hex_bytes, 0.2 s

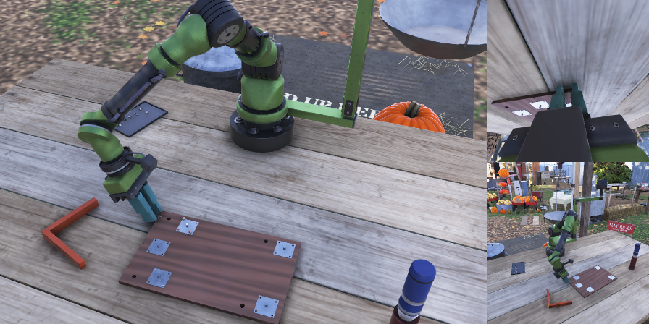R -205 722 710, 38 92 -12, 30 0 95, 17. Camera 1502, -1 64 77, 100 1 0

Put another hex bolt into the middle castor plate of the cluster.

80F80C81C7FB824821D2B
